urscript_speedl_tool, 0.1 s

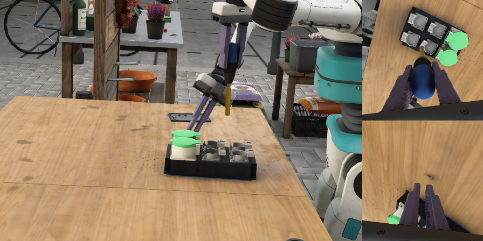R 70 540 1806, -43 80 -42, 86 50 6, 11. L 153 298 1650, -3 100 9, -86 2 -52, 36. Base. Camera 1363, 2 27 96, 100 -6 0

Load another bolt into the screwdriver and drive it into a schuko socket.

speedl(in_tool([-0.002, -0.007, 0.012, -0.10, 0.18, 0.62]), a=5) # right
rq_move(233) # right
speedl(in_tool([0.000, 0.000, 0.000, 0.00, 0.00, 0.00]), a=5) # left
rq_move(203) # left
set_base([0.000, 0.000, 0.00])
